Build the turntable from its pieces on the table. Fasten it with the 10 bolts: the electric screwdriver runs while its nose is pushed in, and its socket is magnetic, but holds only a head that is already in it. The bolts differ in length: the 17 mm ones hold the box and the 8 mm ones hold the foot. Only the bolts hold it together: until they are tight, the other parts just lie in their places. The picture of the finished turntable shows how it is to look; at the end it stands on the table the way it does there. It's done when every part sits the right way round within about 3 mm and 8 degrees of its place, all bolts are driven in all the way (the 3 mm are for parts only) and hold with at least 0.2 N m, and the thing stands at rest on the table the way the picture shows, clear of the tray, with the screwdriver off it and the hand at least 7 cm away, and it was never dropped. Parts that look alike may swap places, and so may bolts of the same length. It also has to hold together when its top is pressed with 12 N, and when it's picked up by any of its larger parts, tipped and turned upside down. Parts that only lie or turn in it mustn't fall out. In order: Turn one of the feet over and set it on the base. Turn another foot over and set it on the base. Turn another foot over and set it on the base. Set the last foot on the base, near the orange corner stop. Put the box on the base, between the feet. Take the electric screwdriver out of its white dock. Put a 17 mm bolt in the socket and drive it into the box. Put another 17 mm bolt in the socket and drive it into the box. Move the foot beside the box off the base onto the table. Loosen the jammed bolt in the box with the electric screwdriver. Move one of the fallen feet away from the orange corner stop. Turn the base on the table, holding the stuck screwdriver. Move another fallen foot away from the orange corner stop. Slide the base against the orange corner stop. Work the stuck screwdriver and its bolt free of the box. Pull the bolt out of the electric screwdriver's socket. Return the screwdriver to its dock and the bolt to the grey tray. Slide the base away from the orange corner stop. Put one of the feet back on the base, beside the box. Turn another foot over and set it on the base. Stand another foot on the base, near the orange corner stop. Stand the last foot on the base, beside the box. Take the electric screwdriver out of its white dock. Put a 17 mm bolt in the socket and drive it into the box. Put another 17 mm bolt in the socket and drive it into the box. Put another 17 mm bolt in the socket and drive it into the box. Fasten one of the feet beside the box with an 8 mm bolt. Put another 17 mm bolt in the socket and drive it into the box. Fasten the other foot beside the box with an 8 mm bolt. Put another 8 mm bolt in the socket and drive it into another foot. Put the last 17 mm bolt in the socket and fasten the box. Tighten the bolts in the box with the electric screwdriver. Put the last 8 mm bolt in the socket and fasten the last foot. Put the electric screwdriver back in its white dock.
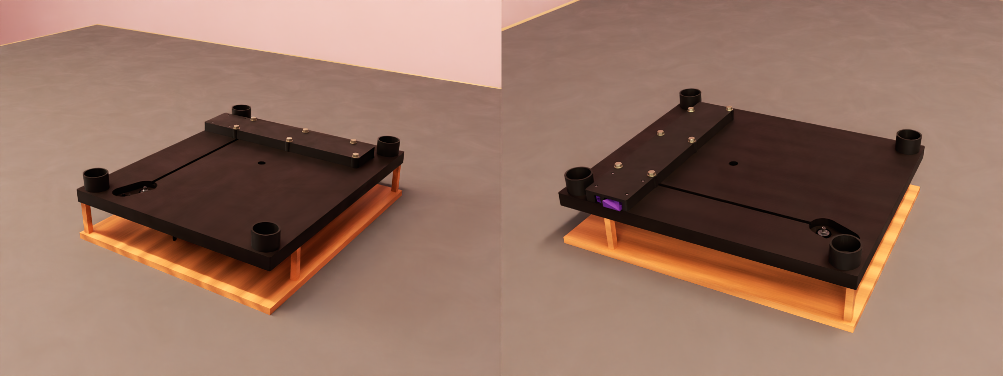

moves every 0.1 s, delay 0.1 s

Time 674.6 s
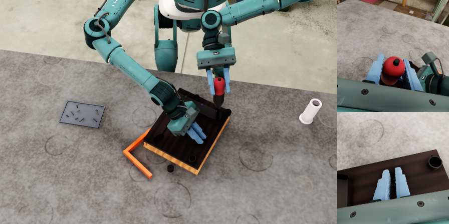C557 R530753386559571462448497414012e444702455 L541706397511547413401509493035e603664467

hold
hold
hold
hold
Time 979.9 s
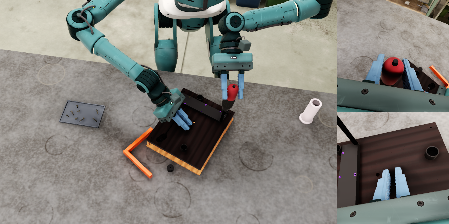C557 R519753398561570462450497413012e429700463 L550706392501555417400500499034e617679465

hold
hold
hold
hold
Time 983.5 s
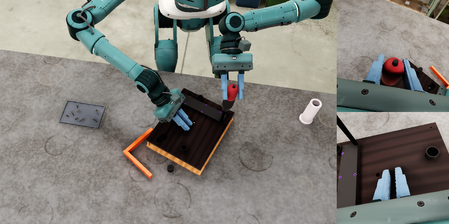C557 R519753398561570462450497413012e429700463 L550706392501555417400500499034e617679465

L505506496500499497500
R496526503
L506506495
hold
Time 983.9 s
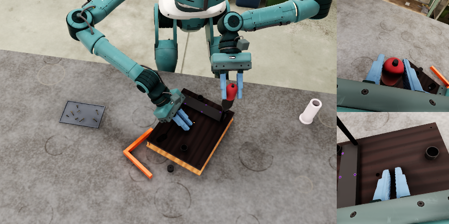C557 R519753398561570463450497413011e429700463 L549705392502555416400501498034e617678465

hold
hold
hold
hold
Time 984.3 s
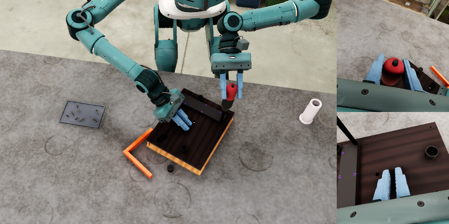C557 R519753398561570463450497413011e429700464 L549705392502554416400501498034e617678465

hold
hold
hold
hold
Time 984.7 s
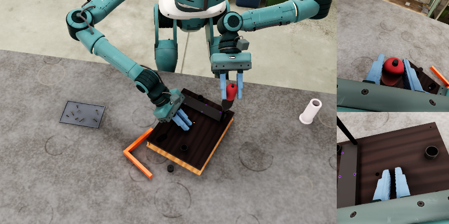C557 R519753398561570463450497413011e429700464 L549705392502554416400501498034e617678465

hold
hold
hold
hold
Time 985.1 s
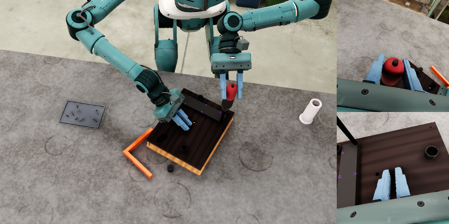C557 R519753398561570463450497413011e429700464 L549705392502554416400501498034e617678465

hold
hold
L505506496500499497500
L503505497
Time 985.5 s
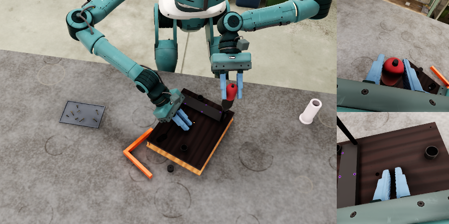C557 R519753398561570463450497413011e429700464 L549705392502555416400501498034e617678465

L501505498500499497500
L500505499500499497500
hold
L502505498
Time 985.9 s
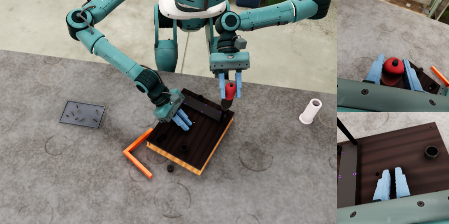C557 R519753398561570463450497413011e429700464 L548705393504553416400503498034e615678464

hold
hold
hold
hold
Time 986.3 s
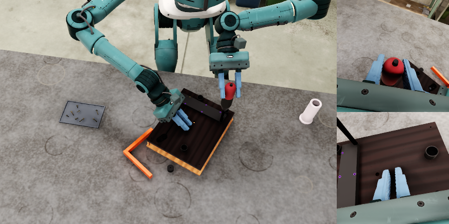C557 R519753398561570463450497413011e429700464 L548705393504553415400503497034e615678464

hold
hold
hold
hold
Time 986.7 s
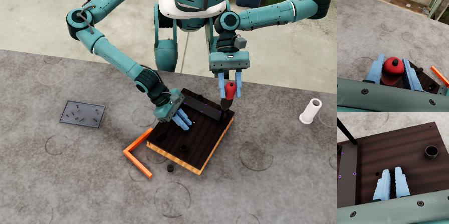C557 R519753398561570463450497413011e429700464 L548705393504553415400503497034e615678464

hold
hold
hold
hold
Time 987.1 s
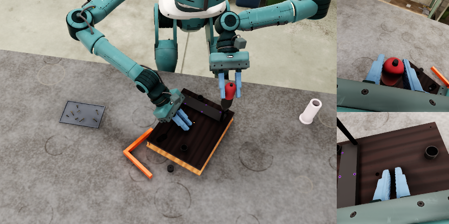C557 R519753398561570463450497413011e429700464 L548705393504553415400503497034e615678464

L501504498
L500504498500500498500
hold
hold
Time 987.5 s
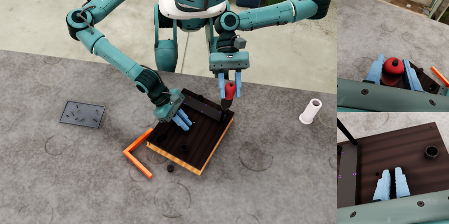C557 R519753398561570463450497413011e429700464 L548705393504553415400503497034e615678464

L501503497
hold
hold
hold
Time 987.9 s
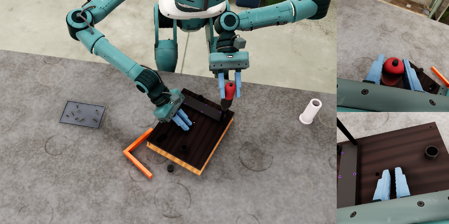C557 R519753398561570463450497413011e429700464 L548705393504553415400503497034e615678464

hold
hold
hold
hold
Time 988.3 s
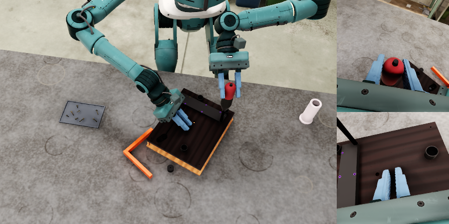C557 R519753398561570463450497413011e429700464 L548705393504553415400503497034e615678464

hold
hold
hold
hold
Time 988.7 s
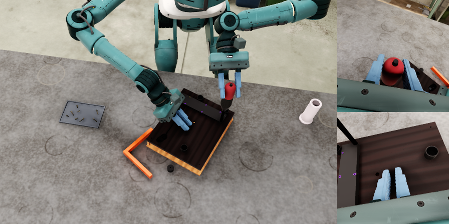C557 R519753398561570463450497413011e429700464 L548705393504553415400503497034e615678464

hold
hold
L500503498500500498500
hold
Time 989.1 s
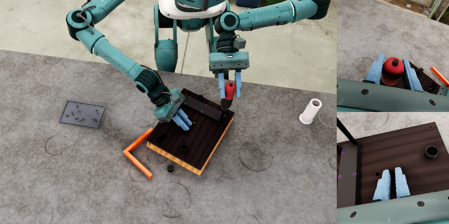C557 R519753398561570463450497413011e429700464 L548705393504553415400503497034e615678464

hold
hold
hold
hold
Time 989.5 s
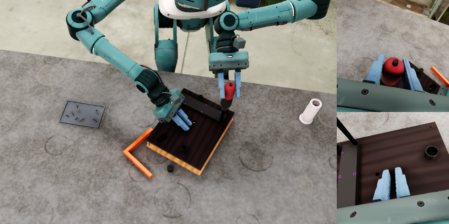C557 R519753398561570463450497413011e429700464 L548705393504553415400503497034e615678464

hold
hold
hold
hold
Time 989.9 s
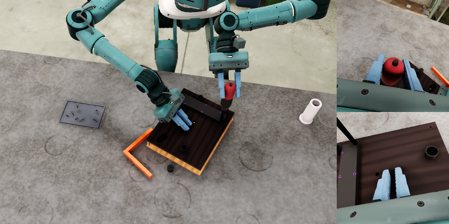C557 R519753398561570463450497413011e429700464 L548705393504553415400503497034e615678464

L501504498500500498500
hold
hold
hold
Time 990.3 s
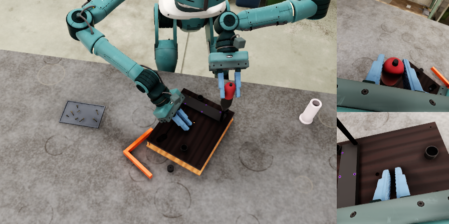C557 R519753398561570463450497413011e429700464 L548705393504552415400503497034e615678464

hold
hold
hold
hold
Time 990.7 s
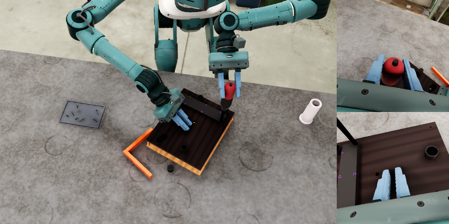C557 R519753398561570463450497413011e429700464 L548705393504552415400503497034e615678464

hold
hold
hold
hold
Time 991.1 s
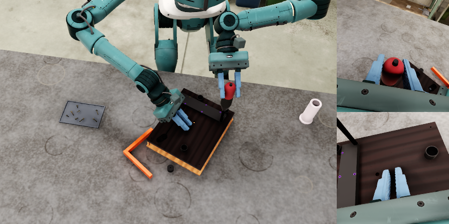C557 R519753398561570463450497413011e429700464 L548705393504552415400503497034e615678464

hold
hold
hold
hold
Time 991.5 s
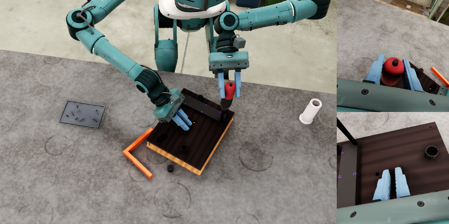C557 R519753398561570463450497413011e429700464 L548705393504552415400503497034e615678464

hold
hold
hold
hold
